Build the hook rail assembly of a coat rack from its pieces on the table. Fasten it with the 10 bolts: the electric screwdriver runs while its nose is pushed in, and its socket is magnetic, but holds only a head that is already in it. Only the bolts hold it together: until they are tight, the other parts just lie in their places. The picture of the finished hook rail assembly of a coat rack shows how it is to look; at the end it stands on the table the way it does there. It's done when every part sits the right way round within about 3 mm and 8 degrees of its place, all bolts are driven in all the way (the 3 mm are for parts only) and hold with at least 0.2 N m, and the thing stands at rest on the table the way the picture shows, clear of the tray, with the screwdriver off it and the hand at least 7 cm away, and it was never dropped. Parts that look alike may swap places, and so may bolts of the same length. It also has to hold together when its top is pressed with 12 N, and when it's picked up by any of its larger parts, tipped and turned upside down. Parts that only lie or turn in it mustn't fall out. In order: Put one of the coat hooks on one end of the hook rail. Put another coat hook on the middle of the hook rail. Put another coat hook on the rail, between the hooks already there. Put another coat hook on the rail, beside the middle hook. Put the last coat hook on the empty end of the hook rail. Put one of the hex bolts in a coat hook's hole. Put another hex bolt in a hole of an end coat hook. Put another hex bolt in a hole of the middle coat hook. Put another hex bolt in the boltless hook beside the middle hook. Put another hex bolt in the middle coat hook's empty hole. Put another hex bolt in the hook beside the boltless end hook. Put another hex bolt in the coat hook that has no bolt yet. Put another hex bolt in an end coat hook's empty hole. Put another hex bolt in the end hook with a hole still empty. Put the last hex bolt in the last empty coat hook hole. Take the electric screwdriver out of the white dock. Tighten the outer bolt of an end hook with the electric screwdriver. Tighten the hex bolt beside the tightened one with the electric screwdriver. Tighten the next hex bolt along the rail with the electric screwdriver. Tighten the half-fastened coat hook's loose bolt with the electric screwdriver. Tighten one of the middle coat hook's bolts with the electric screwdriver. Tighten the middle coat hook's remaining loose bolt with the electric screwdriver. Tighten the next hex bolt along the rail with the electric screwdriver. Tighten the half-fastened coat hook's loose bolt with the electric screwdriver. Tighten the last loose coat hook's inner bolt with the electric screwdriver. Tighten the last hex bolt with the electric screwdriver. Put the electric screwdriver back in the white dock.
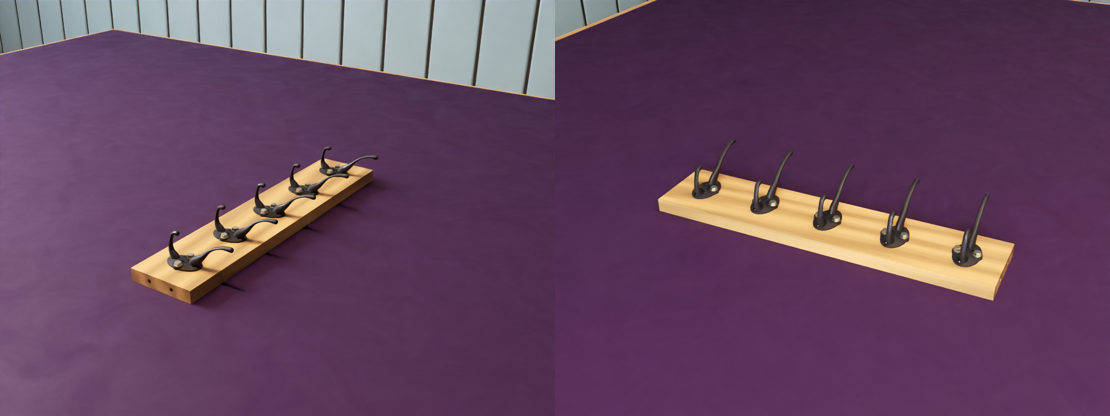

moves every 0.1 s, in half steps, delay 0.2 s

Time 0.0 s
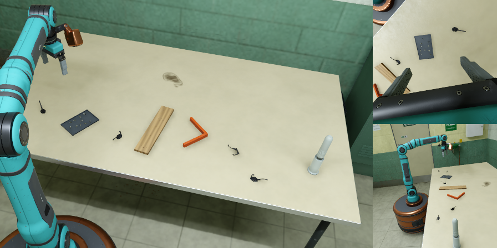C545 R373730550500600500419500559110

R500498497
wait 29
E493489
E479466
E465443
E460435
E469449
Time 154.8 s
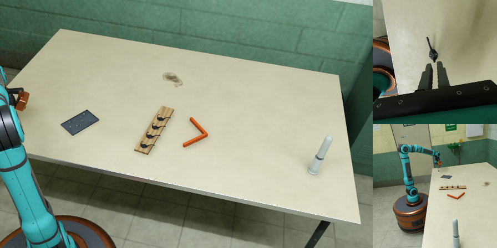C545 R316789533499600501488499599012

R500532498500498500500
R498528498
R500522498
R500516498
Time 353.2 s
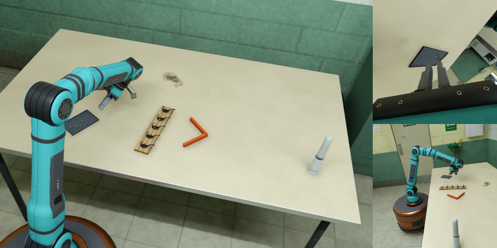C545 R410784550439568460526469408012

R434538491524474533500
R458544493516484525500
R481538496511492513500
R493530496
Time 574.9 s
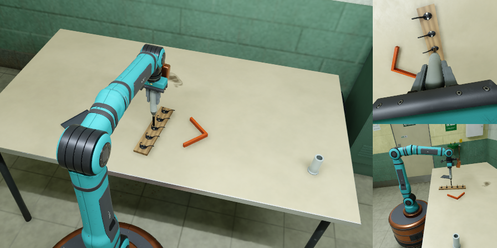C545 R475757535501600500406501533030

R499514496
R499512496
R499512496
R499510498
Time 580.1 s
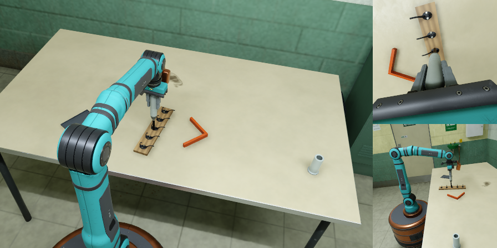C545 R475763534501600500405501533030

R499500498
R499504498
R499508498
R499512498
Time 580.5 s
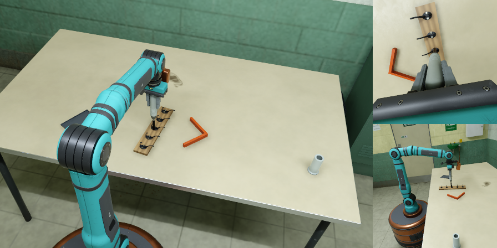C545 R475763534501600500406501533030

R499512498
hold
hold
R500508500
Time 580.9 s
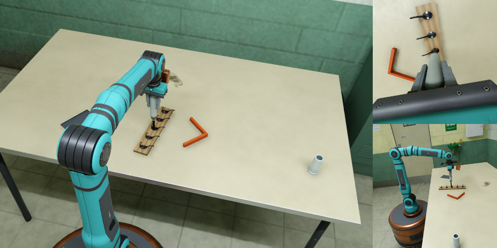C545 R475764534501600500405501532030

hold
hold
hold
hold
hold
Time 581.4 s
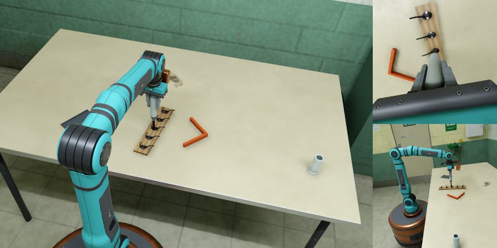C545 R475764534501600500405501533030

hold
hold
R499508498
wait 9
R499506498
R499498498
R497494497502500499500
R495492491506500498500
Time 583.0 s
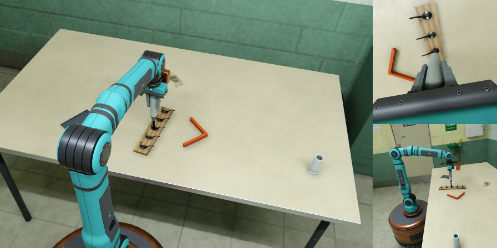C545 R475764534501600500406501533030

R493496481513500495500
R489498468525500493500
R485500457535500490500
R481504445540500486500
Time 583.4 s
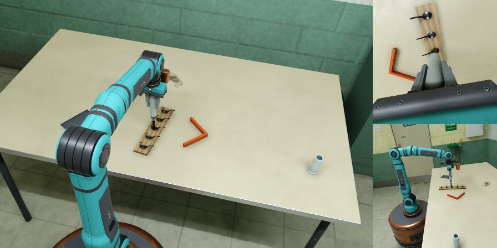C545 R475763533502600502405501533030

R477510442541500485500
R478512444538500487500
R481510452532500489500
R488506466521500493500
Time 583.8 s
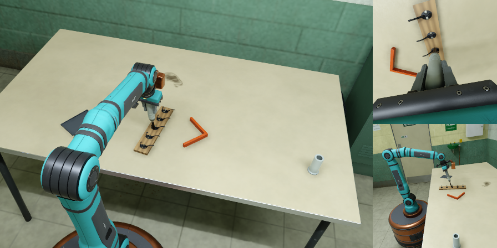C545 R472764527509597524406501533030

R493498481
R500488494502500499500
R501478504496500501500
R505470513489500504500
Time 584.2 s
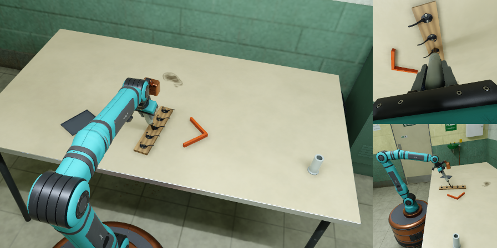C545 R470765521514592537406501533030

R508464523481500507500
R511460532474500509500
R515456537470500511500
R517458543466500512500
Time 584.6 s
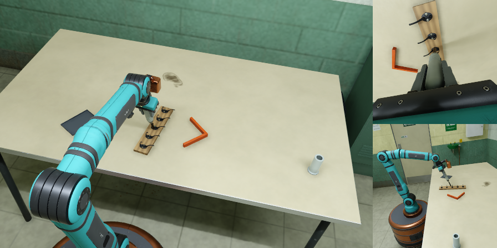C545 R471762522513594533406501533030

R519464548466500512500
R521474552468500511500
R518484551474500509500
R515490543477500508500
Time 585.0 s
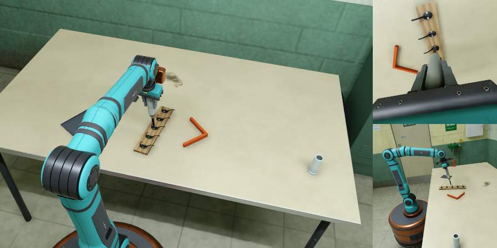C545 R473756529507599516406501533030

R512496534483500506500
R508498523
R504500511
hold
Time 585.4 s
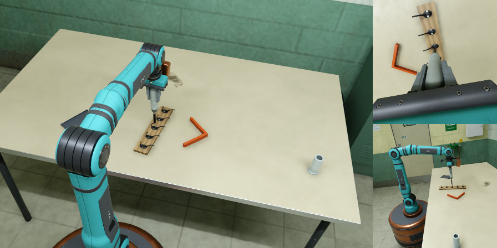C545 R476754536502600502405501533030

hold
hold
hold
hold
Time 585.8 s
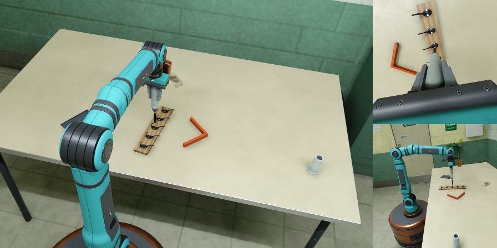C545 R476755538501600500405501533030

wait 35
R500500500
R501508502
R499516504
R501520502
R501522502
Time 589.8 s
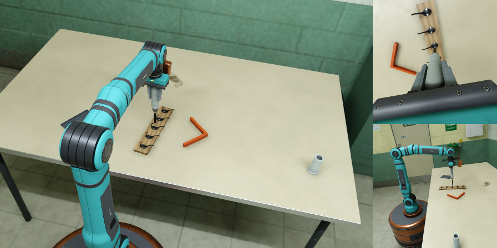C545 R476756538501600500405501533030

R502520499
R501518497
R501514497
R499512496
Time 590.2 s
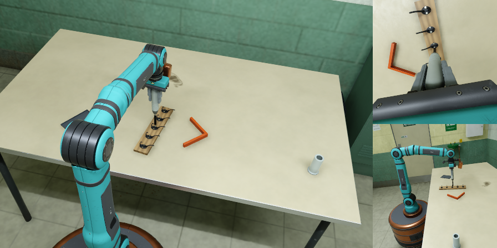C545 R477760539501600500405501533030

R499510496
R499512496
R499514498
R499514498
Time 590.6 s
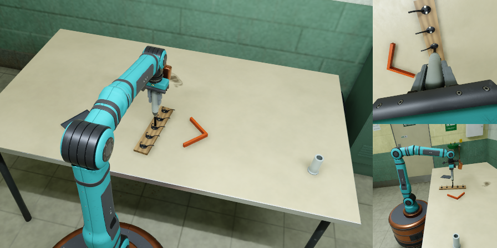C545 R477762539501600500405501533030

R499514498
R499512498
R499512498
R499514498
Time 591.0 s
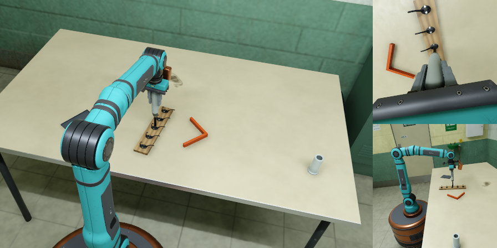C545 R476763539501600500405501533030

hold
R499514498
hold
hold
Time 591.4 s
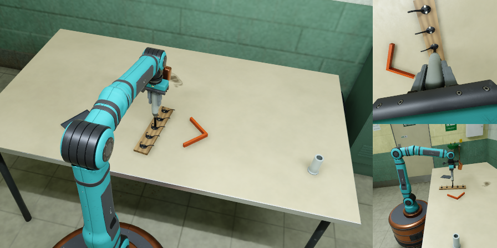C545 R476763539501600500405501533030

hold
hold
hold
hold
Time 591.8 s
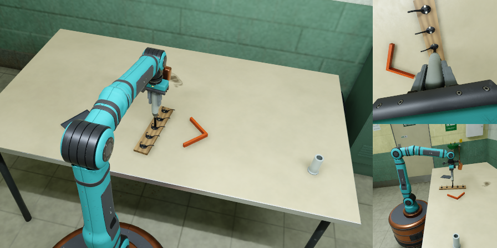C545 R476763539501600500405501533030

hold
hold
hold
hold
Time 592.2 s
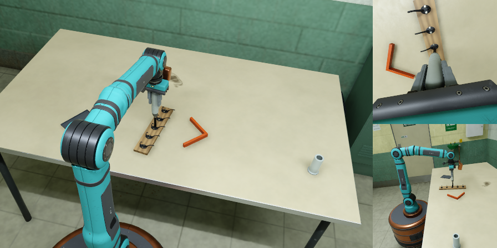C545 R476763539501600500405501533030

hold
hold
hold
hold
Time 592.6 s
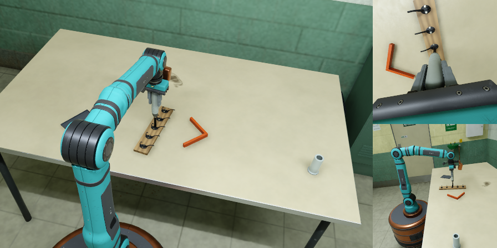C545 R476763539501600500405501533030

hold
hold
hold
hold
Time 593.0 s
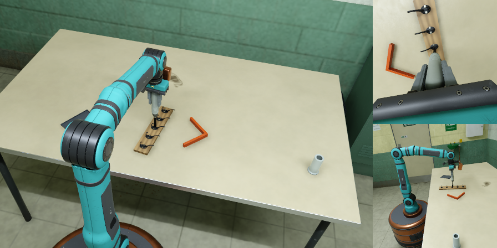C545 R476764539501600500405501533030

hold
hold
hold
hold
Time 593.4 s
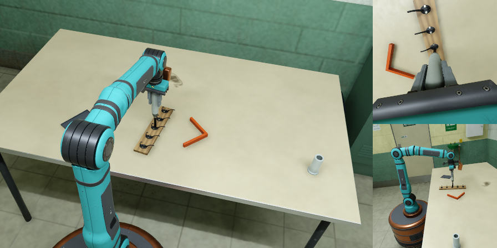C545 R476764539501600500405501533030

hold
hold
hold
hold
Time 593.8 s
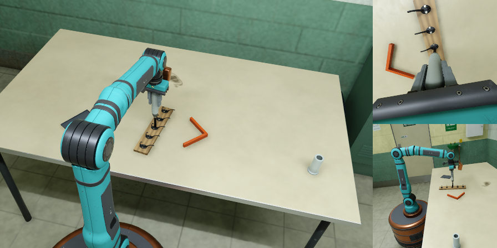C545 R476764539501600500405501533030

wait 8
R499506498
R499502498
R499498498
R499496498
R499494498
hold
R499500498
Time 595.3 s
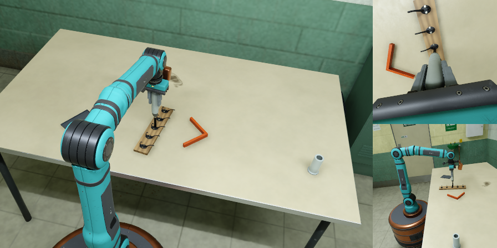C545 R476763539501600500405501533030

R499506498
R499510498
R499512498
hold
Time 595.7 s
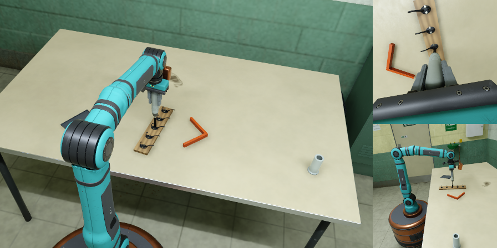C545 R476763539501600500405501533030

R499510498
hold
hold
hold
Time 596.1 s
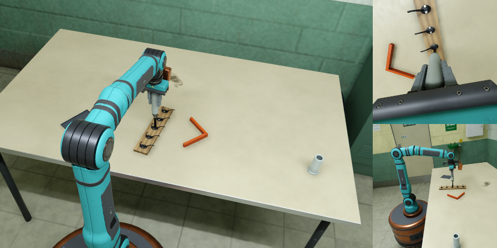C545 R476764539501600500405501533030

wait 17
R501502497
R501496497
R503494503497500503500
R503494509491500503500
R508498523481500507500
R512500534472500510500
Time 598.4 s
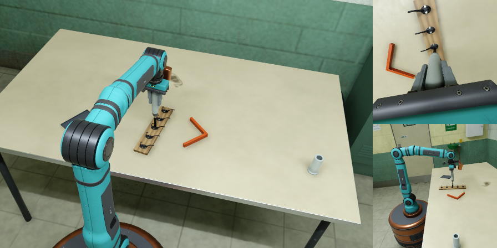C545 R477763539500600500405500533030

R518504545464500513500
R521506554460500514500
R519510553460500514500
R517512549464500513500
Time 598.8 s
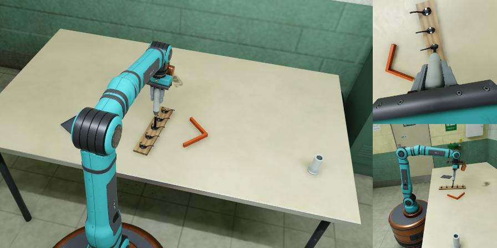C545 R479763544494598483405500533030

R510510535474500511500
R507504519486502507500
R502494506
R499484498503502501500
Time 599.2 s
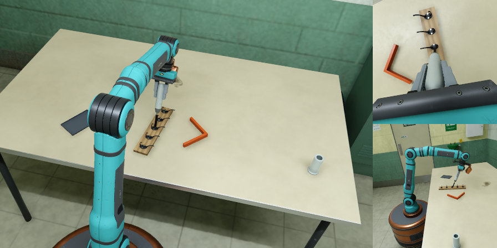C545 R481765552488592463405501532030

R499474490508500499500
R498466484511500496500
R496458478519500493500
R493452475524500491500
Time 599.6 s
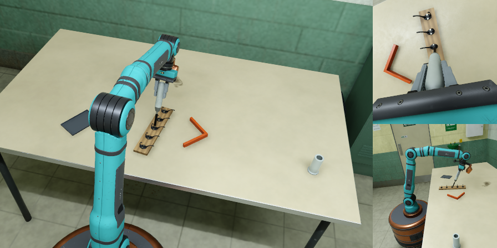C545 R481764552487592464406500533030

R495454480530500489500
R498460488534500488500
R501472496536500487500
R500482500534500488500
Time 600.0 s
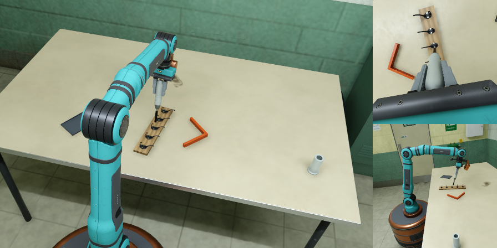C545 R480757549492597477406500533030

R500488500530500489500
R500492500524500491500
R501496502517500494500
R501498502
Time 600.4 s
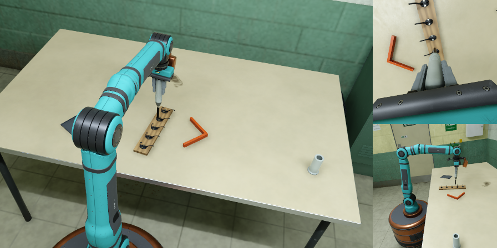C545 R480755549498600494406500533030

R501500502
hold
hold
hold
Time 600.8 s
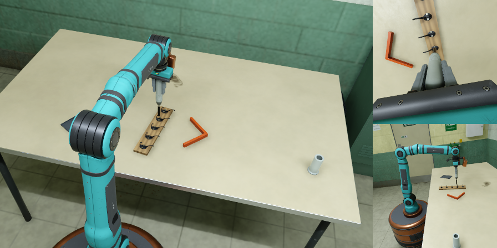C545 R480755550500600500406500533030

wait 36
R501498497
R501504496
R500510494
R498516494
R498520494
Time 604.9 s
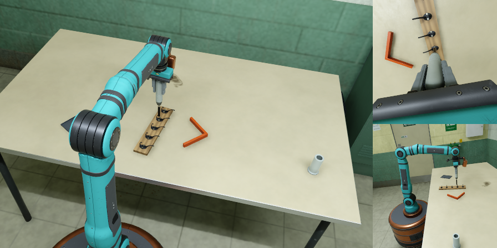C545 R480756550500600500406500533030

R499520496
R499518496
R501514497
R501512497
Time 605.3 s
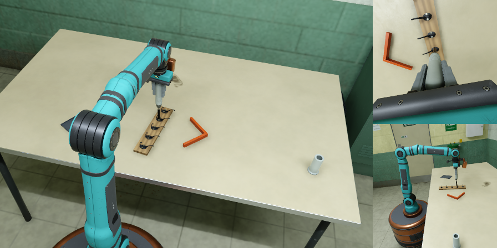C545 R480759549500600500406500533030

R501510497
R499510498
R499512498
R499514498
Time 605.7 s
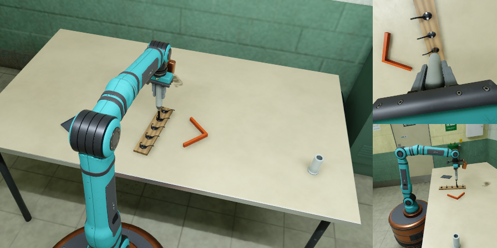C545 R480761549500600500406500533030

R499516498500500500500
R499516498
hold
R499514498
